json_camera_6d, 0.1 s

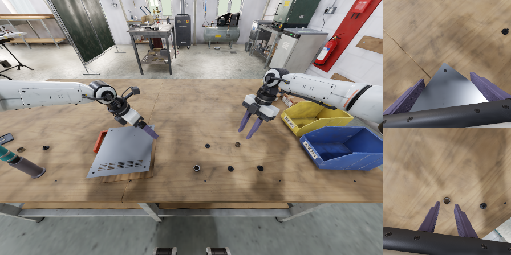R 252 25 604, -15 76 63, 50 61 -61, 40. L -222 10 621, 22 47 86, 78 44 -44, 128. Base. Head 0 45. Camera 532, 0 -71 -71
{"right": {"position": [0.252, 0.025, 0.604], "rotation": [0.852, -0.225, 0.473, 0.501, 0.610, -0.614], "gripper": 0.040}, "left": {"position": [-0.222, 0.010, 0.621], "rotation": [0.584, -0.766, 0.268, 0.782, 0.442, -0.439], "gripper": 0.128}, "base": [0.000, 0.000, 0.000], "head": [0.000, 0.787]}

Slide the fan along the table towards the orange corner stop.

{"right": {"position": [0.252, 0.025, 0.604], "rotation": [0.852, -0.225, 0.472, 0.501, 0.610, -0.614], "gripper": 0.040}, "left": {"position": [-0.222, 0.010, 0.622], "rotation": [0.586, -0.763, 0.272, 0.781, 0.443, -0.441], "gripper": 0.128}, "base": [0.000, 0.000, 0.000], "head": [0.000, 0.786]}
